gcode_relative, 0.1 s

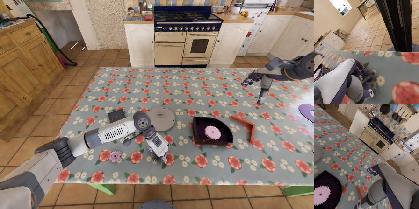R 508 -389 1053, 0 0 -100, 100 0 0, 96, tips 15 -12 123, 21 106 124, 4 106 125, -13 107 122, -28 104 102. L 356 -2 760, 0 0 -100, 65 76 0, 11, tips 18 -29 106, 18 -66 108, 6 -43 74, -10 -40 66, -21 -39 59. Base. Camera 130 0 1379, 69 0 -73, 0 -100 0

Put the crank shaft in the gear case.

T2 G91 G1 X0.3 Y0.2 Z-0.8 A0.0 B0.0 C0.0 S10.8
